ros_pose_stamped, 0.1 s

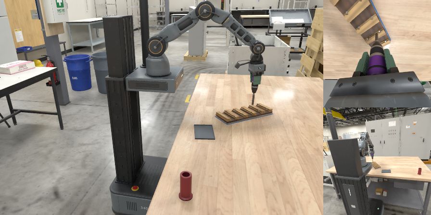R 610 46 188, 6 2 -100, -26 97 0, 36. Base. Camera 436 -1423 616, -23 90 -38, 97 24 -3
pose: {position: {x: 0.6102, y: 0.0465, z: 0.1883}, orientation: {x: -0.130, y: 0.991, z: 0.004, w: 0.031}}
gripper: {position: 0.0358}
base: {forward: 0.0000, left: 0.0000, turn_left: 0.000}

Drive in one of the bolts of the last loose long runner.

pose: {position: {x: 0.6095, y: 0.0463, z: 0.1891}, orientation: {x: -0.130, y: 0.991, z: 0.004, w: 0.031}}
gripper: {position: 0.0252}
base: {forward: 0.0001, left: 0.0000, turn_left: 0.000}
